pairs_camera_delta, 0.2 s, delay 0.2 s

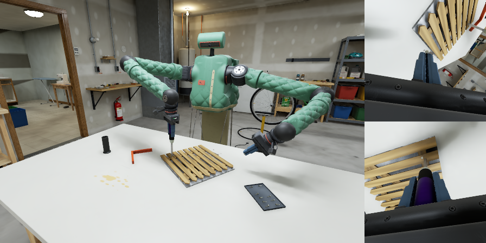R -62 70 1005, 0 95 31, -45 -27 85, 30. L 333 159 917, -64 54 55, -65 -76 -1, 2. Base. Camera 539, 0 -95 -31

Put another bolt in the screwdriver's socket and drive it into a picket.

R: position x=+0 y=+4 z=+2 rotation rx=+0.1 ry=+0.0 rz=-0.1 grip=-10 | L: position x=-5 y=-17 z=+49 rotation rx=-16.7 ry=+10.7 rz=+29.0 grip=+2
